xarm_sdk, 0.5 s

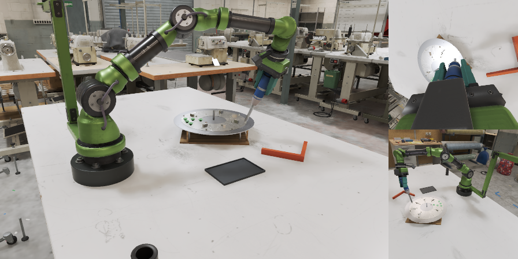R 563 -48 191, 12 41 -90, 28 -89 -37, 37. Camera -172 -743 401, 51 79 -35, 84 -54 1
arm.set_servo_cartesian([562.8, -48.0, 191.3, -157.9, -12.5, 12.4])
arm.set_gripper_position(334)

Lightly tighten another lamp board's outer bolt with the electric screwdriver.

arm.set_servo_cartesian([563.3, -49.0, 187.7, -157.8, -12.5, 12.4])
arm.set_gripper_position(4)
